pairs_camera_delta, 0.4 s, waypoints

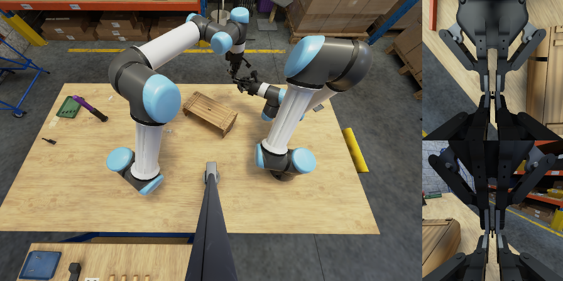R 157 -357 843, -80 -47 37, 58 -75 31, 11. L 134 -384 819, 7 42 91, -58 75 -30, 6. Camera 839, 0 -38 -93

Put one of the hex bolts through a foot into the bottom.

R: position x=+2 y=+1 z=-1 rotation rx=+0.2 ry=-0.2 rz=-0.1 grip=+1 | L: position x=+0 y=+0 z=+0 rotation rx=+0.2 ry=+0.0 rz=+0.0 grip=-6
